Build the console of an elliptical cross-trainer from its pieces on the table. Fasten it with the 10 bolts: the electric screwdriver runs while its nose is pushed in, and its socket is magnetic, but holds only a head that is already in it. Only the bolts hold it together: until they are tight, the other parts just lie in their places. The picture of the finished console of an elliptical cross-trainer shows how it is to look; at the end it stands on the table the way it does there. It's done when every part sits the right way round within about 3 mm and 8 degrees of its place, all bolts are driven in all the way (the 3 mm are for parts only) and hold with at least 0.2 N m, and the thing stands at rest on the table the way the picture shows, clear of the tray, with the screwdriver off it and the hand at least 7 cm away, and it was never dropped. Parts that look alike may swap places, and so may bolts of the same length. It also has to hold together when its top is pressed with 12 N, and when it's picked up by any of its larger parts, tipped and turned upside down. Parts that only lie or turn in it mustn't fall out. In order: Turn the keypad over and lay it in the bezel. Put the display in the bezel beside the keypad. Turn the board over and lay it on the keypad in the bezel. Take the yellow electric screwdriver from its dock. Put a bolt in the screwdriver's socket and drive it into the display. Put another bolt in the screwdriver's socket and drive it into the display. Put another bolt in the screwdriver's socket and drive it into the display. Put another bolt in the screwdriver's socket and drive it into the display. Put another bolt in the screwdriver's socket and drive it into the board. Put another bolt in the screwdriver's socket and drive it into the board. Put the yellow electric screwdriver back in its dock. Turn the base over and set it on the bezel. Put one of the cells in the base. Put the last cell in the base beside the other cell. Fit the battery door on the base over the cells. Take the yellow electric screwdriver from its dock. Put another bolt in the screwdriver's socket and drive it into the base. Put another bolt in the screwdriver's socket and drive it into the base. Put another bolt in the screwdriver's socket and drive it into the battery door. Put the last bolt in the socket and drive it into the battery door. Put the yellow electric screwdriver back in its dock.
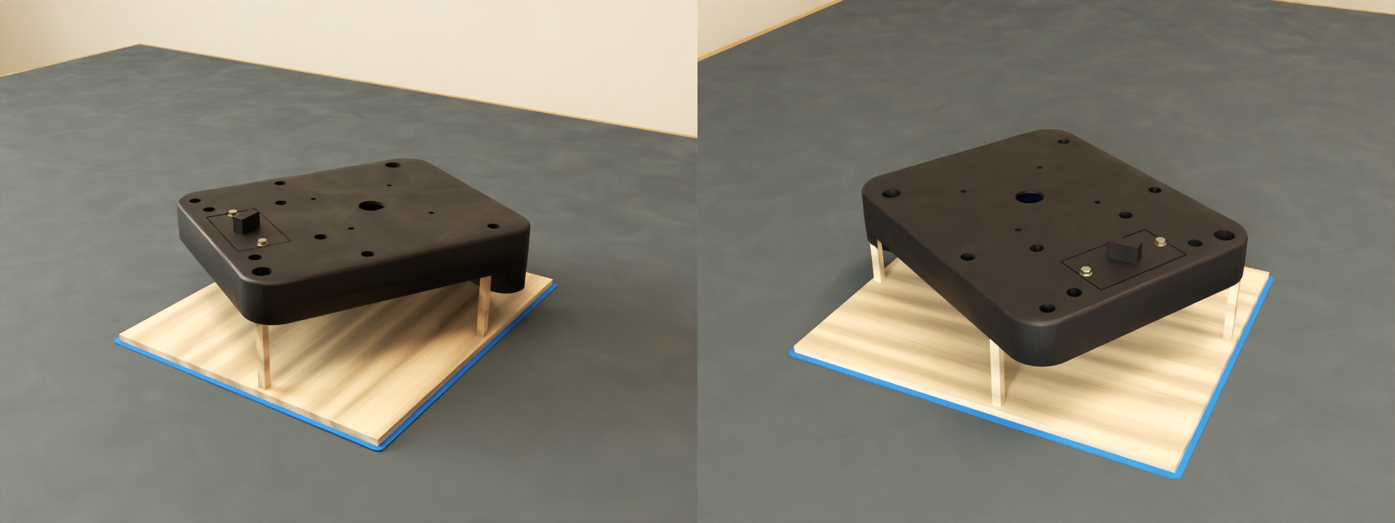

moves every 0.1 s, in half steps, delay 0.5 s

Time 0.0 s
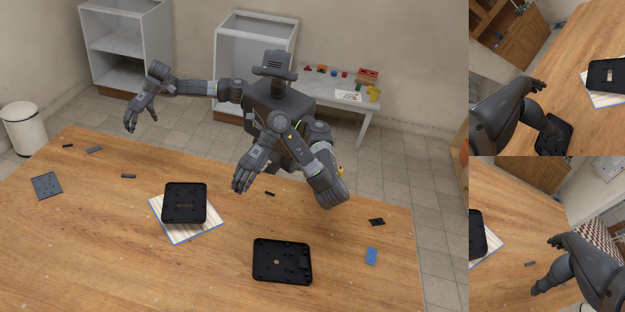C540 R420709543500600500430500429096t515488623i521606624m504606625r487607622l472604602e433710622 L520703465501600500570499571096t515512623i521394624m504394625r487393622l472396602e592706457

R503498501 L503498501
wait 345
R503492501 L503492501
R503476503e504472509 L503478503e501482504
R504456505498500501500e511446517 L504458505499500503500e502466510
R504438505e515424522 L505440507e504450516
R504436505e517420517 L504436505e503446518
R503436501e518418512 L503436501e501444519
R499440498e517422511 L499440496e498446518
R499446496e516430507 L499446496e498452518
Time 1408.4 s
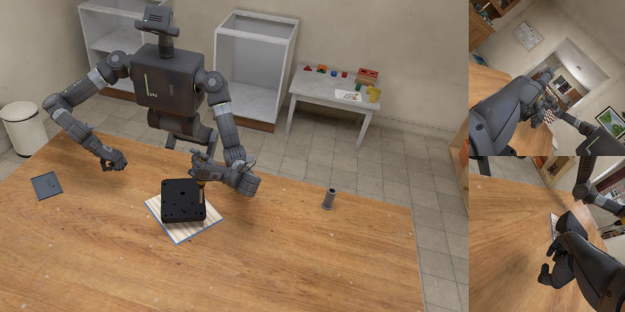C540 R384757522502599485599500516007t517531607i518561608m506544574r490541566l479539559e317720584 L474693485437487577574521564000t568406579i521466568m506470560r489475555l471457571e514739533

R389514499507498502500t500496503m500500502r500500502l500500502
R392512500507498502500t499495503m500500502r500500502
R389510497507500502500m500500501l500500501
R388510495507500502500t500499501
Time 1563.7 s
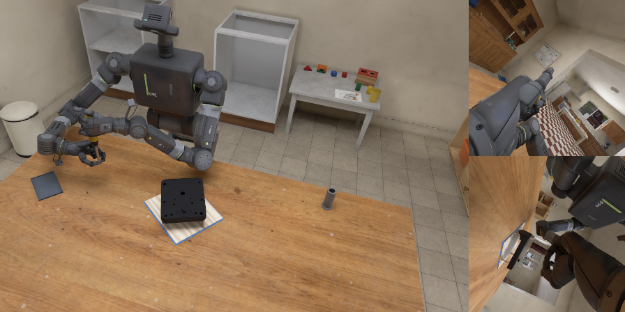C540 R379741516576520438563500577000t518539607i519551608m507545563r490543556l478541551e323739601 L365687524409490541539519590000t567406579i521466567m506470560r489474555l471457571e476749541

R501496502500496500500
R501496502500508500500e490498515
R501496502498518501500i505480482
R501496502498526501500
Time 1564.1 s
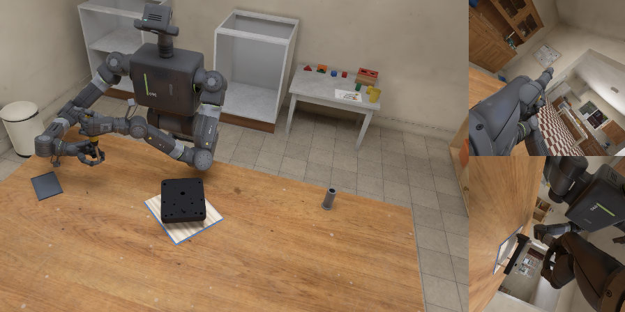C540 R379740516582520446555500584000t518539607i519551608m507545563r490543556l478541551e324738596 L365687524409490541539519590000t567406579i521466567m506470560r489474555l471457571e476749541

R502494499500530500500
R504496499500528500500
R504496501500522500500
R504498501
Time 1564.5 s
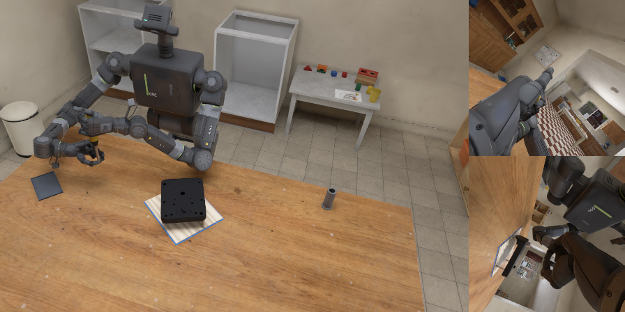C540 R379740516580519444557500582000t518539607i519551608m507545563r490543556l478541551e323738597 L365687524410490541539519590000t567406579i521466567m506470560r489474555l471457571e476749541

R504498501
R504498501500492500500
R502498501500484500500
R501498502500480500500
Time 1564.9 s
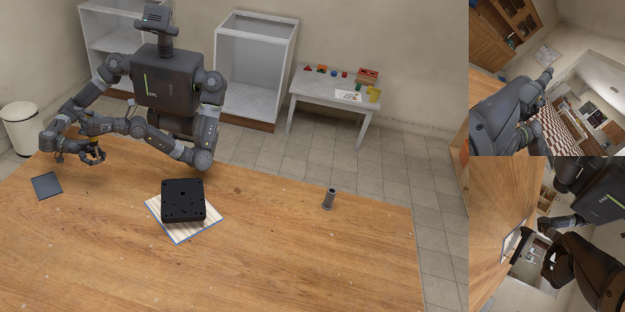C540 R379740516569520430571500570000t517539607i519551608m507545563r490543556l478541551e322739605 L365687524410490541539520590000t567406579i521466567m506470560r489474555l471457571e476749540

R501498502500484500500
R501500502
R502500501501496502500
hold
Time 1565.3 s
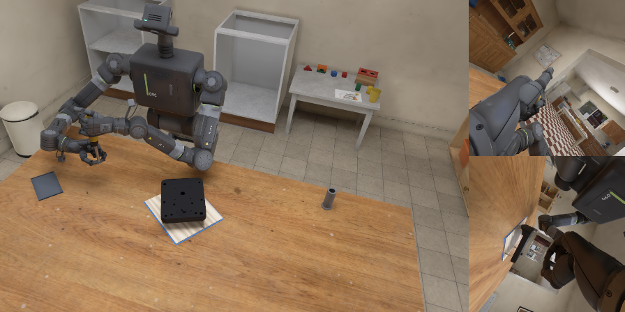C540 R379740516571519432569500572000t517539607i519551608m507545563r490543556l478541551e322739604 L365687524410490541539520590000t567406579i521466567m506470560r489474555l471457571e476749540

hold
hold
hold
hold
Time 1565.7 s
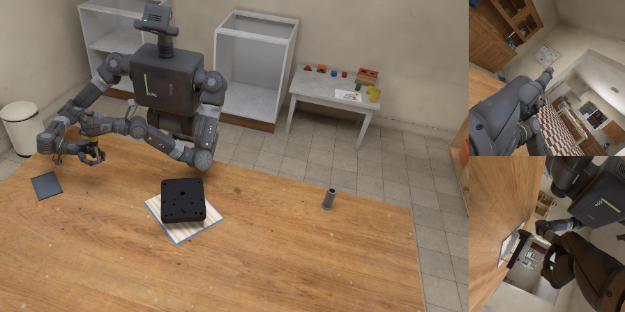C540 R379740516576519438564500577000t517539607i519551608m507545563r490543556l478541551e323739601 L365688524410490541539519590000t567406579i521466567m506470560r489474555l471457571e476749541

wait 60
Rt502520486
hold
hold
hold
hold
hold
hold
hold
hold
hold
hold
hold
hold
hold
hold
hold
hold
hold
hold
hold
hold
hold
hold
hold
hold
hold
hold
hold
hold
hold
hold
hold
hold
hold
hold
hold
hold
hold
hold
hold
hold
hold
hold
hold
hold
R502498501
Rt501517489i504482485
Rt501508496i502492495
Rt500499500i500500501
Ri500501500
Rt500498500i500502500
Rt500497500i500503500
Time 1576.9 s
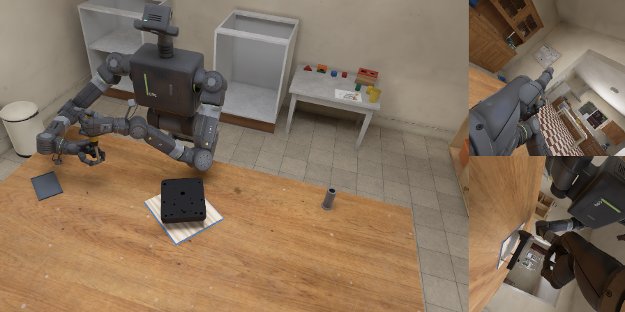C540 R379740516576520438563500577000t517539607i519551608m507545563r490543556l478541551e323739601 L365687524410489541539519590000t567406579i521466567m505470560r489474555l471457571e476749541

Rt500495500i499506500m500499502r500499501l500499501
Rt500495500i499508499m500499505r500500503l501498503
Rt500497499m500500506r500498506l501498505
Rm499500506r500499503
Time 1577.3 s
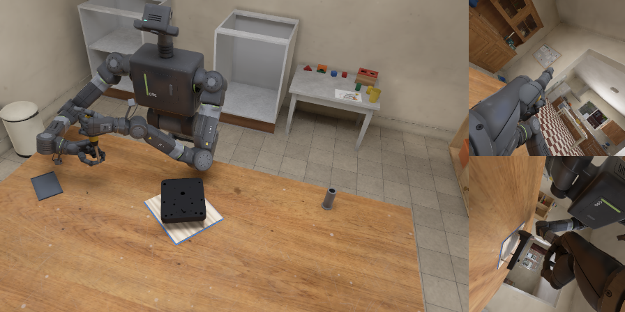C540 R379740516576520438563500577000t517538607i519552609m507545563r490543556l478541551e323739601 L365687524410490541539520590000t567406579i521466567m506470560r489474555l471457571e476749540

Rm499500505r500498504
Rm500500502r500498503l500500502
Rm500500502r500499503
R499506504t500500501i500499500m500500502r500500502l500500502 L504488501
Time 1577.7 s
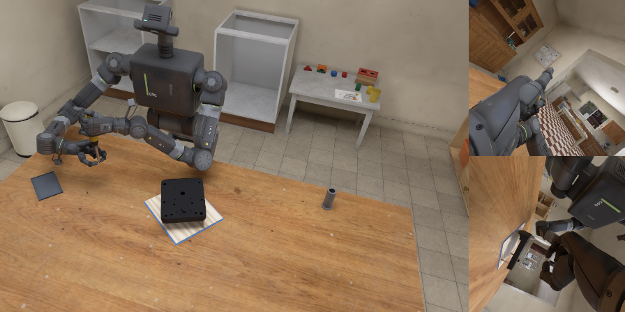C540 R379740516576520438563500577005t517533607i518560608m507544567r490542559l479539554e323739601 L365687524410490541539519590000t567406579i521466567m506470560r489474555l471457571e476749541

R494516508r500500502 L506476500499500498500
R486516517506502500500r500500502l500500502 L525472493502498493500
R482504524518504503500m500499501e479484523 L547480484507498488500e538478466
R502496514533506507500 L573494472511498480500e577466451
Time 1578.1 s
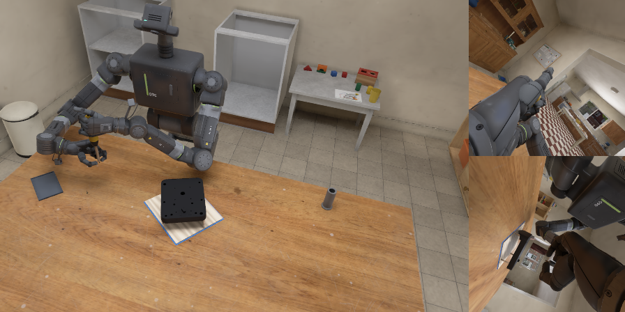C540 R379740516576520438563500577005t517533606i518561608m506544572r490540564l478539557e323739601 L365687524410490541539519590000t567406579i521466567m506470560r489474555l471457571e476749541

R533496492545508512500 L589500464512498478500
R557498473554510514500 L595506462514500477500
R564500469556512515500 L595508462513500480500
R566500470557514517500 L596508464512504484500
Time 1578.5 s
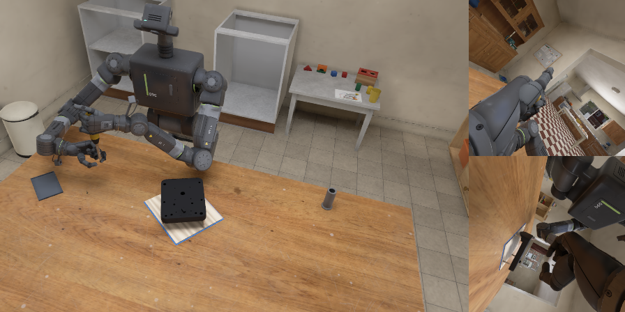C540 R376743519575523438564496577005t517533607i518561608m506544573r490540566l478539559e322738604 L369684523409492540539516591000t567406579i521466567m506470560r489474555l471457571e478747538

R569500472555516517500 L596506464511504486500
R573498471554518520500 L598506463509506489500
R576500468552520520500e524476426 L596508464508508491500
R577500465550522523500 L597512461507508496500
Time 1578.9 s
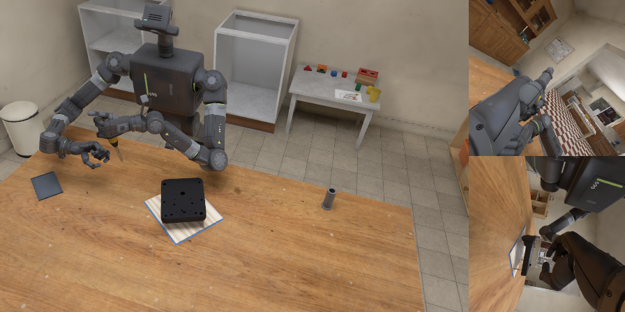C540 R384744515569549446570478568004t517533607i518561608m506543574r490540566l478539559e321735596 L386686515408501539539502592000t567406579i521466567m506470560r489474555l471457571e496741530

R577500463548524523500 L595514462506508498500
R579498463547528524500 L595512462502508501500
R579500463543532527500 L596510464499510504500
R581502464539536528500 L594508464498510507500
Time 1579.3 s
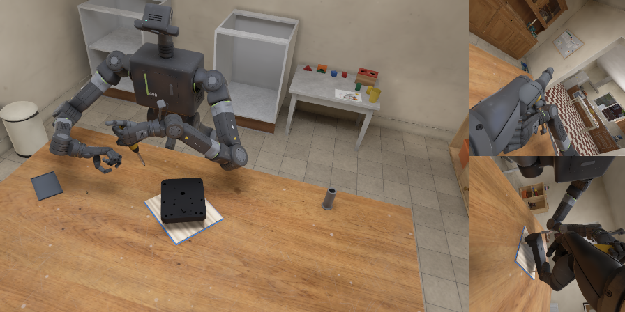C540 R397746510555574461580466549004t517533607i518561608m506543574r490540566l478539559e326732583 L404688508410504542542492590000t567405579i521466567m506470560r489474555l471457571e517734530

R583504463537540527500 L591508463497510511500
R586508465533544526500e562460434 L589508462494508514500
R587510462526546526500 L589510462490508515500
R589508462519550524500 L589512464486506517500
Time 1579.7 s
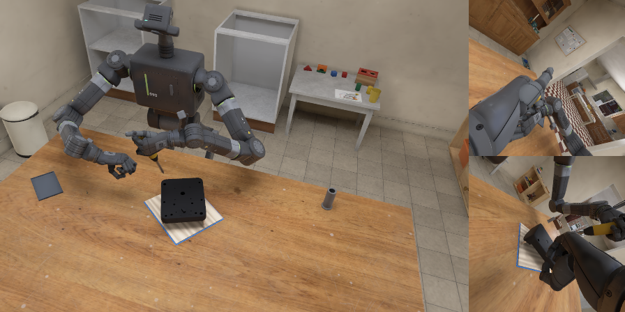C540 R412747503537591480592468523004t517533607i518561608m506543574r490540566l478539559e334726568 L423691500412502547546490588000t566405579i521466567m506470560r489474555l471457571e532730537

R592508459516552520500 L589514464485506519500
R589510462509552518500 L582516468483506520500
R582516466504548513500 L571514473482504518500
R558530479500536508500 L549522482487504512500
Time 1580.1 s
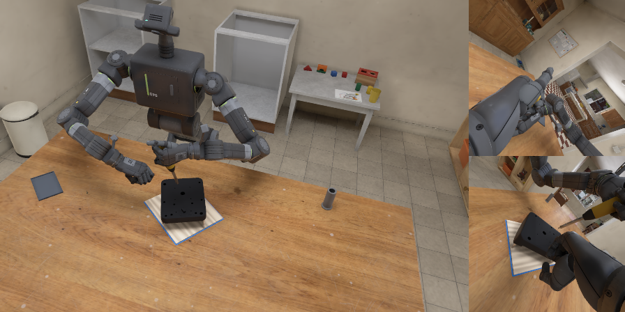C540 R428749496515599495598484491004t517533607i518561608m506543574r490540566l478539559e346718555 L441693492414496551551498586000t566405579i521466567m506470560r489474555l471457571e535735544

R533544491499522504500 L526532490492502509500
R510546499 L508534498
R501534502 L501526502
R497516503 L499512504
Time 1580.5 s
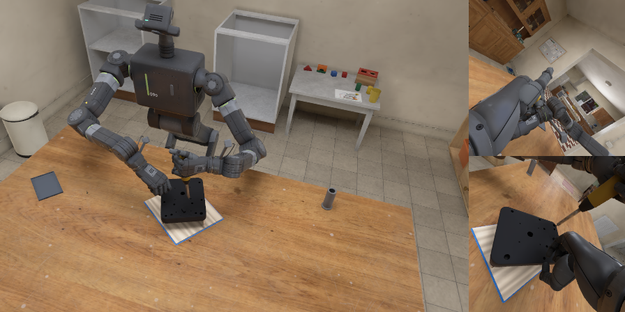C540 R445752489502600500591499458004t517533607i518561608m506543574r490540566l478539559e362713546 L458696485416490554552514584000t566405579i521466567m506470560r489474555l471457571e531740547

R499506504
hold
hold
hold
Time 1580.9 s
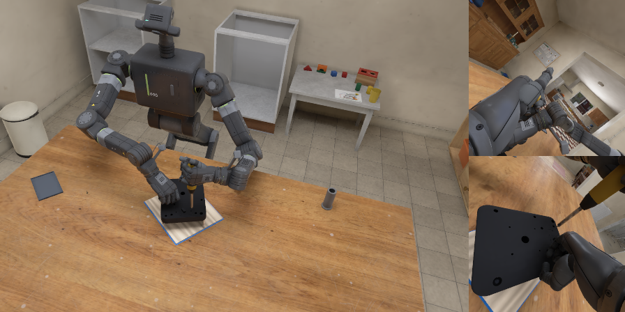C540 R449760487500600500586500449004t517533607i518561608m506543574r490540566l478539559e367716546 L462702483417488555552519583000t566405579i521466567m506470560r489474555l471457571e529743548

hold
hold
hold
hold
Ri500501500
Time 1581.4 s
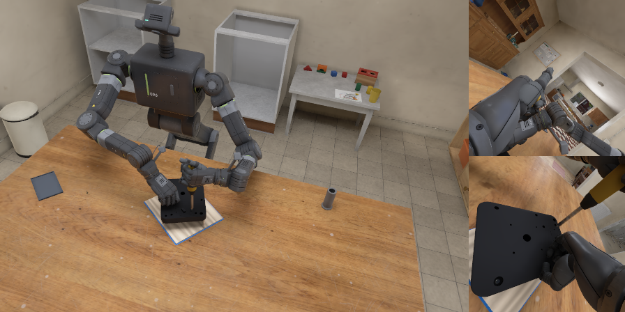C540 R449761487500600500586500449004t518533606i518561608m506543574r490540566l478539559e367716546 L462703483417488555552518583000t566405579i521466567m506470560r489474555l471457571e529743549

hold
hold
hold
hold
Rt501500499
hold
hold
hold
Ri499500501
hold
hold
hold
hold
hold
hold
Rt500500501
hold
hold
hold
hold
hold
Ri499500500
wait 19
